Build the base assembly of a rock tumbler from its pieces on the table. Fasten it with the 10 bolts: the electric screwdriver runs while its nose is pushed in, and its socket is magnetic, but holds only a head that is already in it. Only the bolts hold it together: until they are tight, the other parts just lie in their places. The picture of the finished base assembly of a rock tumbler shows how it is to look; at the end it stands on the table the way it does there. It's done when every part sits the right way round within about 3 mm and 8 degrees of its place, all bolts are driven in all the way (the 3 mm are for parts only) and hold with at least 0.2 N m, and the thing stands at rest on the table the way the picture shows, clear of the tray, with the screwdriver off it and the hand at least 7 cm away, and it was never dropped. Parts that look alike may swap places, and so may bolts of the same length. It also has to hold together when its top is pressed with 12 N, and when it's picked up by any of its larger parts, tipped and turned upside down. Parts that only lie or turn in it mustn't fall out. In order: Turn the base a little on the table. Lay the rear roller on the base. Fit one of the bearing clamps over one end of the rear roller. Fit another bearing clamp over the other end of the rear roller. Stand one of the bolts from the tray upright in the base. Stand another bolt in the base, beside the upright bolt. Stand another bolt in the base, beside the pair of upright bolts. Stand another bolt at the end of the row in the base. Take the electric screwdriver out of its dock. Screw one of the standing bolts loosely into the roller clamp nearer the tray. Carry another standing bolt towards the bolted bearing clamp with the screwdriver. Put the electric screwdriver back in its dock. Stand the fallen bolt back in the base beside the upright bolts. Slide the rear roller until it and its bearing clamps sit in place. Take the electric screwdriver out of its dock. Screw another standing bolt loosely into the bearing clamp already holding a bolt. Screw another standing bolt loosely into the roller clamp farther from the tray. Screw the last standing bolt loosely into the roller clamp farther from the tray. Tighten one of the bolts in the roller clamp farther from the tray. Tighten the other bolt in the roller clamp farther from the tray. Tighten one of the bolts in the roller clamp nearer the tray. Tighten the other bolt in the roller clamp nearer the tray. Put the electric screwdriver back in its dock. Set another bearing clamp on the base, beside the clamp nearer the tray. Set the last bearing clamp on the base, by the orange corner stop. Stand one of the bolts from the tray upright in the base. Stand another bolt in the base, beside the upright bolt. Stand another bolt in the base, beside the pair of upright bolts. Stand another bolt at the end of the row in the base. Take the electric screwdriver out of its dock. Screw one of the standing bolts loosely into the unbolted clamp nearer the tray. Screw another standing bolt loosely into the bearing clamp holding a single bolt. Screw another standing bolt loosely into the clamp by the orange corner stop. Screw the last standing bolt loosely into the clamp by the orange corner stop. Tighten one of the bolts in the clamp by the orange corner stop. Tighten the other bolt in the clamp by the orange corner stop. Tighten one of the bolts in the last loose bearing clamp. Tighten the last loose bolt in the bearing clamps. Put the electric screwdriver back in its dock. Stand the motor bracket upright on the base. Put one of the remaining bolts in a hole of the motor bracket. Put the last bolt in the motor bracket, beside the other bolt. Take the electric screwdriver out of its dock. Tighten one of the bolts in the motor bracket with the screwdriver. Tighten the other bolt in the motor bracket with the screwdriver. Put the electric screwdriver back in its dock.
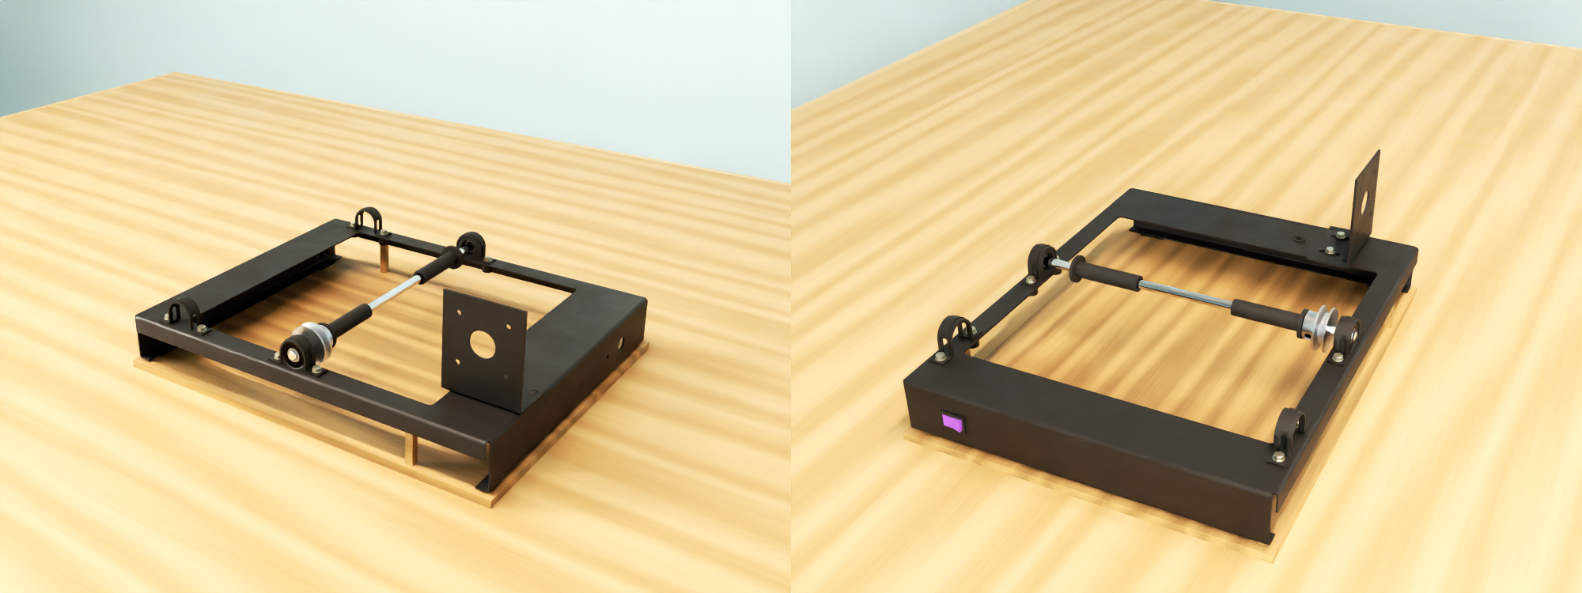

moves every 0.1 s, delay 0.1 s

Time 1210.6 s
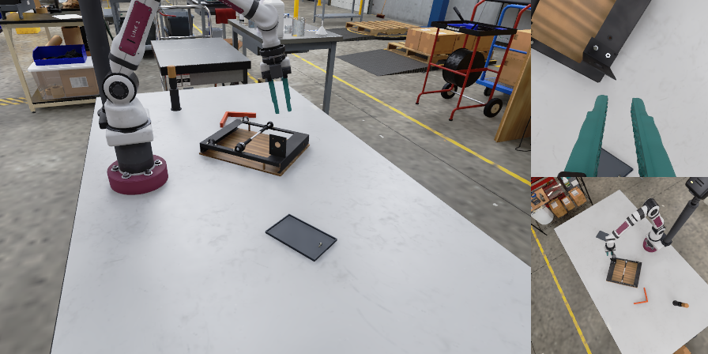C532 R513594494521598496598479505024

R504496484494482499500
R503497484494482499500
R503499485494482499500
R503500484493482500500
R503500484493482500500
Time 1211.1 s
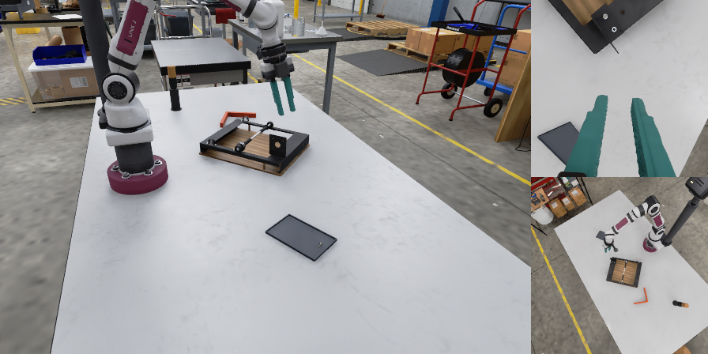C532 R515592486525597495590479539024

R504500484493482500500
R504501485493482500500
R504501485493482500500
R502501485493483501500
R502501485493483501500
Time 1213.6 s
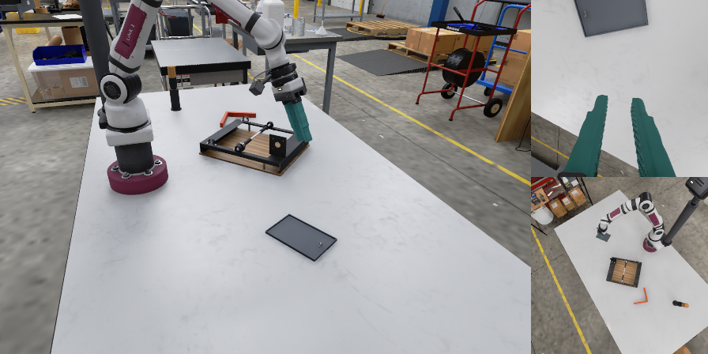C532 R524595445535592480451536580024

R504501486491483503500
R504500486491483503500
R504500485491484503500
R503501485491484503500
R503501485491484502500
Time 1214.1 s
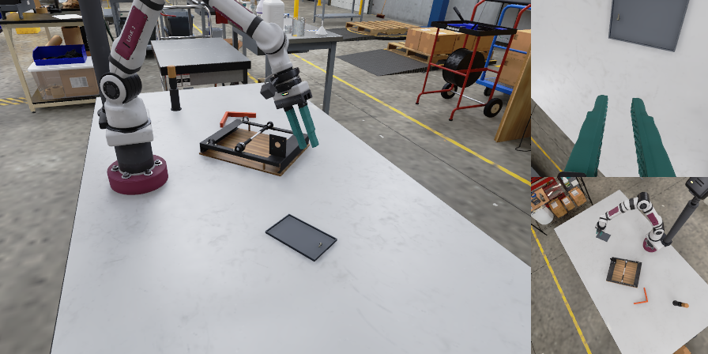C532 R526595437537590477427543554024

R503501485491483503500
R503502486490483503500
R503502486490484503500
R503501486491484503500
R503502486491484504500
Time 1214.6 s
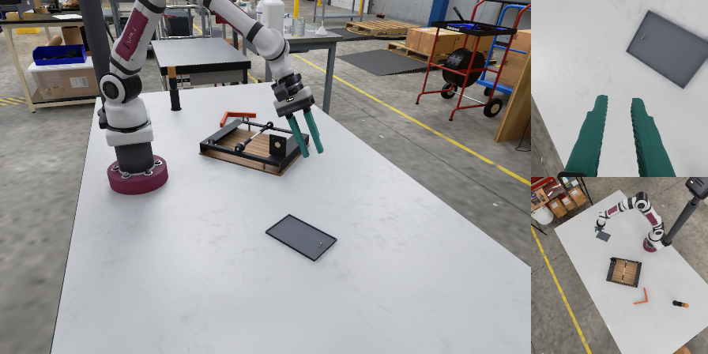C532 R528596430539588474413545521024

R504503485490484504500
R504504484490484504500
R503504484491484504500
R502506485491484505500
R503508487490484505500
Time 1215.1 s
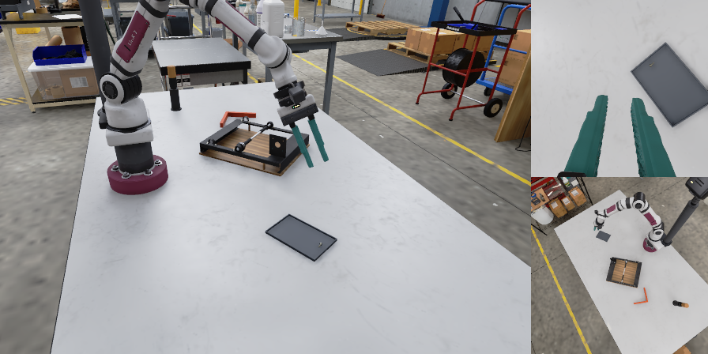C532 R530598422541587472409539487024

R504510487491484505500
R503513487491485506500
R502516487491485506500
R501521487492484507500
R502528486493484508500
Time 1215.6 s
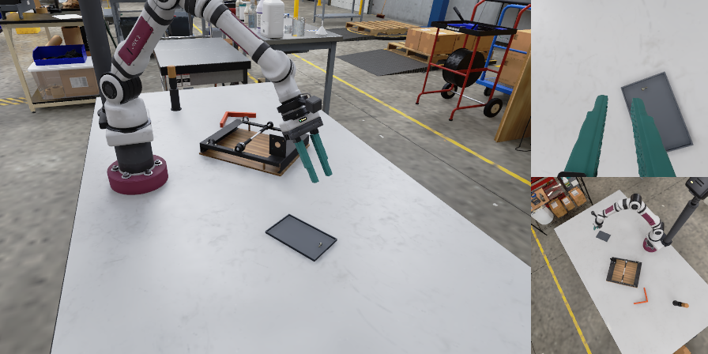C532 R531604415540586469414524455024

R504535486494485508500
R503541487494486508500
R502543489495487508500
R501541491497489507500
R502536492498492505500
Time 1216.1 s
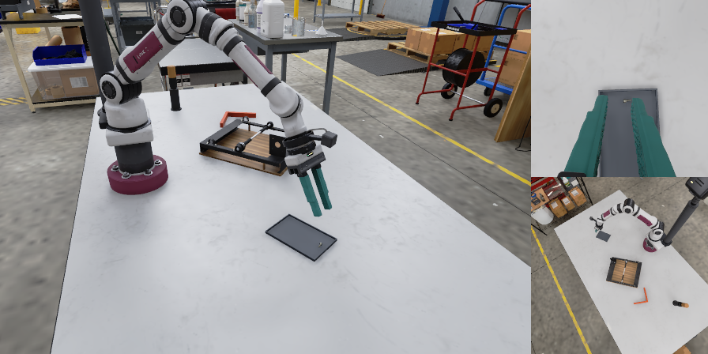C532 R533623408535589471427506431024

R502527493499495503500
R501513496499498502500
R500503499
hold
hold
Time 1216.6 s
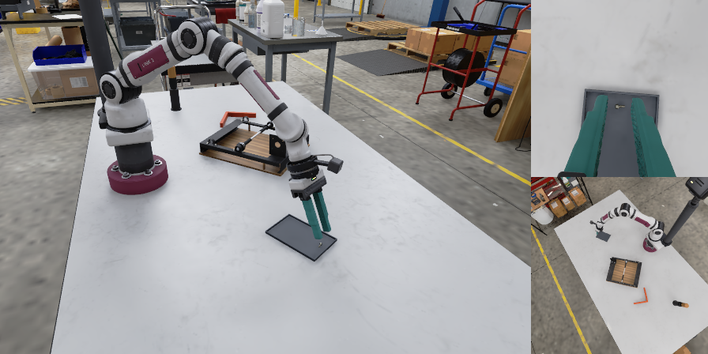C532 R533635405531591472433500425024

hold
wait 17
R500501500500500500476
R501504499
R502506497
R503507497
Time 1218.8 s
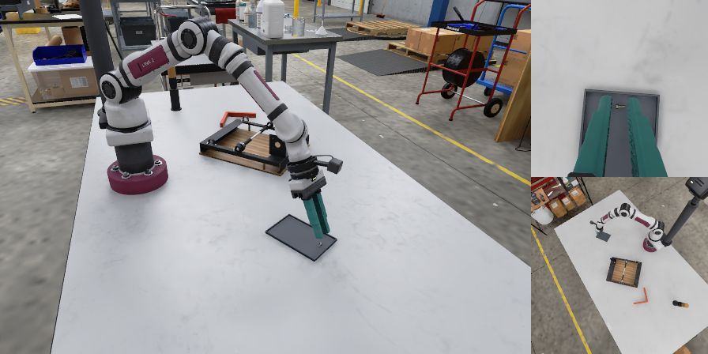C532 R533635405532590471433500426009

R503507497
R503507497
R503507497
R501507499
R500506500
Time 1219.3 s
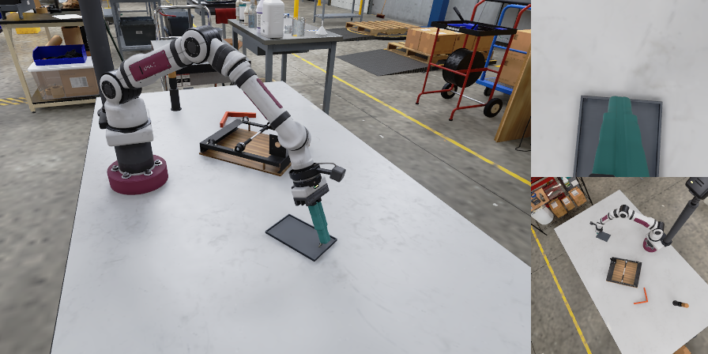C532 R535639403531591471433500426000

R500505500
R500504500
R499502501
R497501502
R497500503
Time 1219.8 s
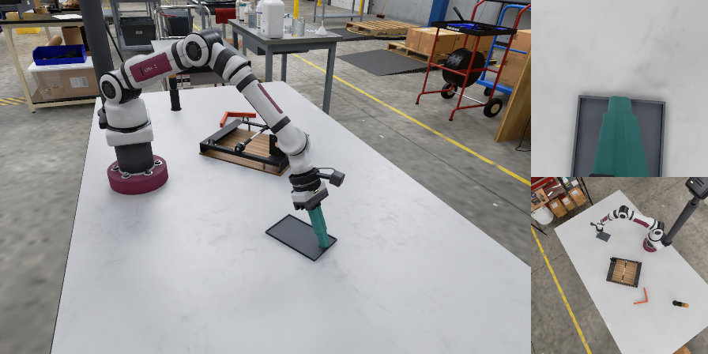C532 R535642404532590471433500426000

R497500503
R497500503
R497500503
R497500503
R497500502
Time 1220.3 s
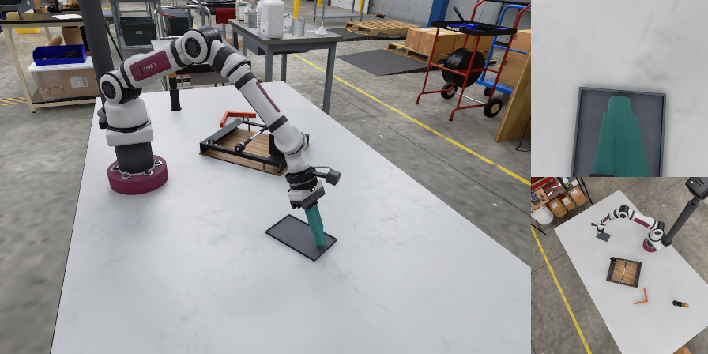C532 R533642405532590471433500426000

R498498501
R500496500500500500530
R501492500
R500488500
R496484504
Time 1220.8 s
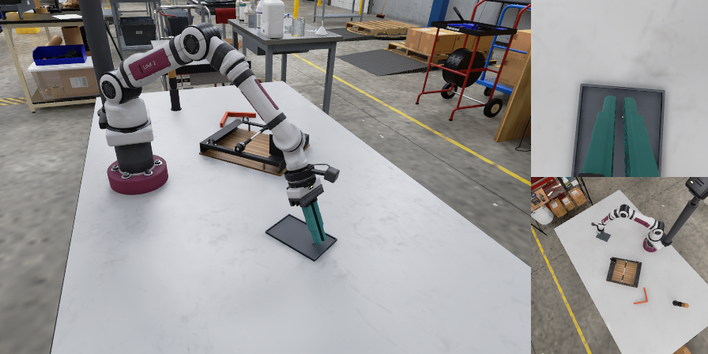C532 R532640406532590471433500426015

R493483506
R495489504
R498496502
hold
hold
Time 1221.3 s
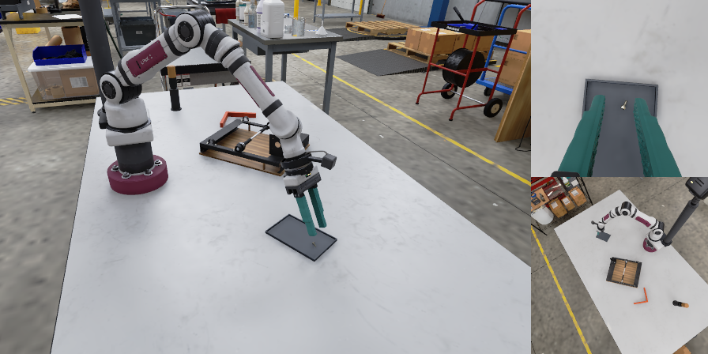C532 R530634407532590471433500426030

hold
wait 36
R500500500500500500485
R499501501498502502500
R497503502495506505500
R497503502492509506500
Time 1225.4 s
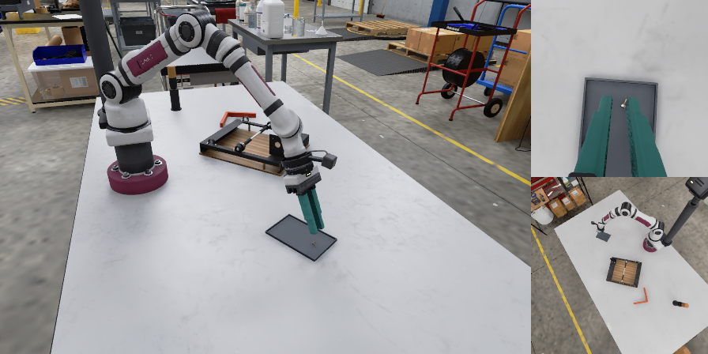C532 R530634408529590469432497427015

R496503501489510506500
R496502500486509504500
R498501500484509502500
R498501500483508500500
R498501500482507498500
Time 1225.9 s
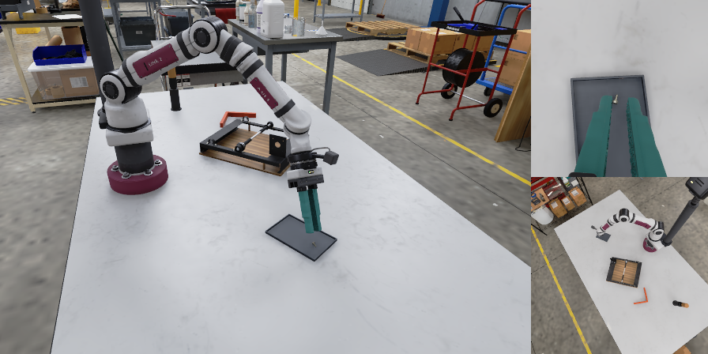C532 R528635408516582445421477443015

R498501500482505495500
R499501500482503493500
R499501500483501491500
R499501499484500489500
R499501500487498487500
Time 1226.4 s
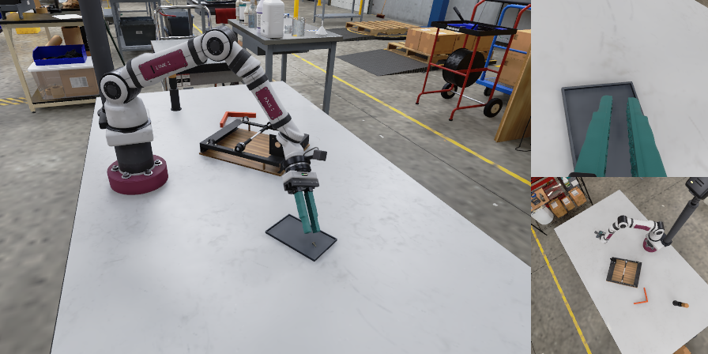C532 R527636408520558421415471457015

R499501501489496485500
R500500502492495484500
R500501503495494484500
R499502503498494484500
R500502503501494485500
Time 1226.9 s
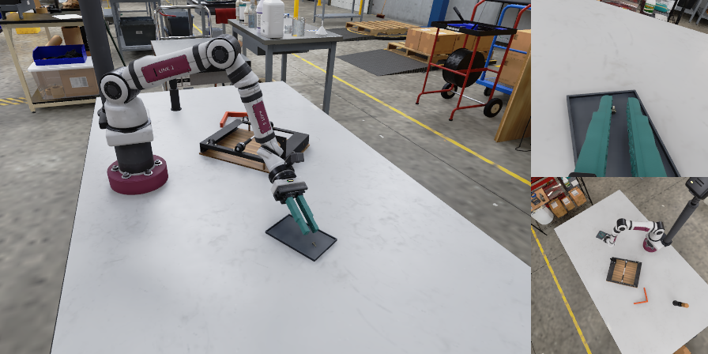C532 R527636409538539416412486454015

R500501502502496490500
R500500501501498496500
R500500500
hold
hold
hold
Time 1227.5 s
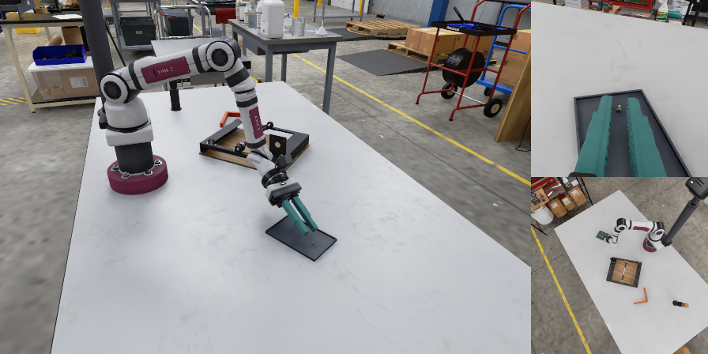C532 R527636410549534420414500448015

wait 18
R500501499500501500497
R502504496499503500500
R503507494499506500507
R503507494500506499500
R502507495500504499500
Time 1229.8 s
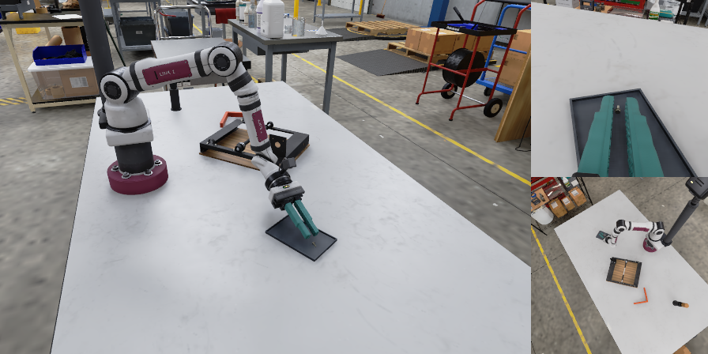C532 R528638408544533416411500453012

R502506496500503500500
R501505497
R501503497
R501502497
hold
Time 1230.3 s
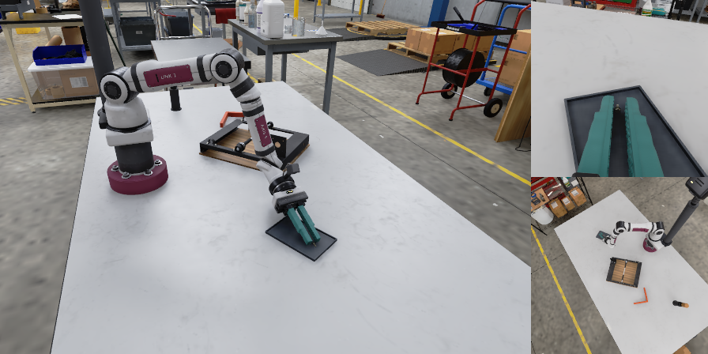C532 R529641406541533415410500457012

hold
R500500500
hold
hold
hold
hold
R501500501
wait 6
R500500500500500500497
hold
hold
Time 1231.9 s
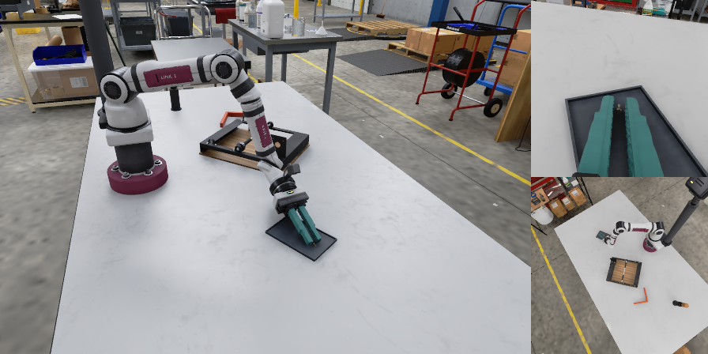C532 R529641406541533415410500457012

hold
R500500500500500500497
hold
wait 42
R500499500
R500491501501500499500
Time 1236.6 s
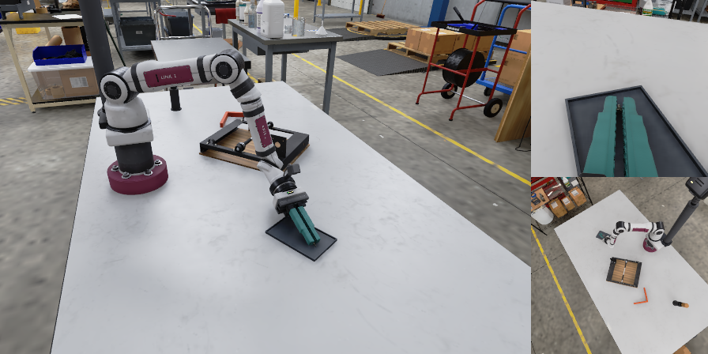C532 R529641406541533415410500457006

R501481502501501498500
R501466504502502494500
R500454508503504490500
R499450511504506487500
R498453512505506485500
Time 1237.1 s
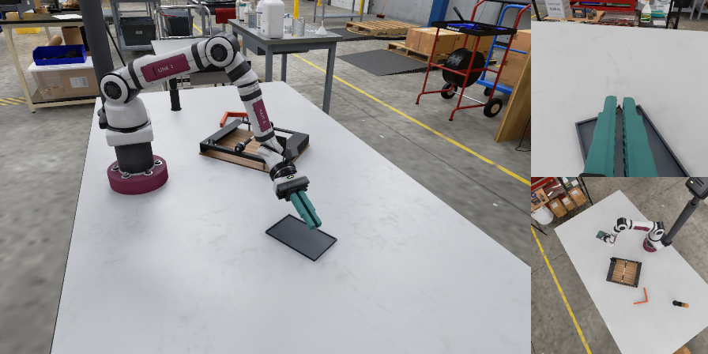C532 R529628408541533415409509459006

R498459513506507484500
R499466515507507484500
R499473515508508484500
R498480516508508485500
R499485516508508485500
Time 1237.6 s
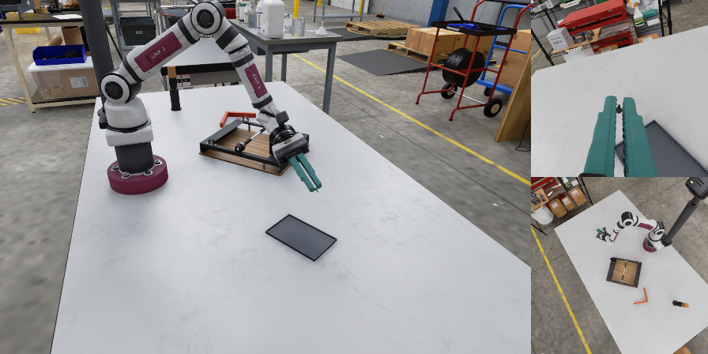C532 R528609414541531414411536471006

R500488515508508485500
R500491515509508485500
R499493515509508485500
R499495516509508486500
R499496516509508486500
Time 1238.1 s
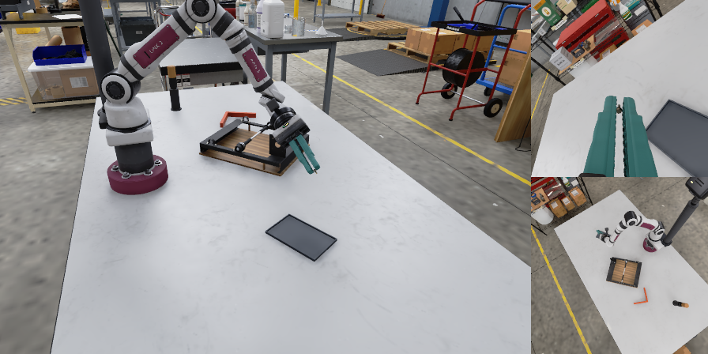C532 R527602424537535414424565494006

R498496516510508486500
R497496516510508486500
R497497515510509487500
R498497514510509487500
R498498515510509487500
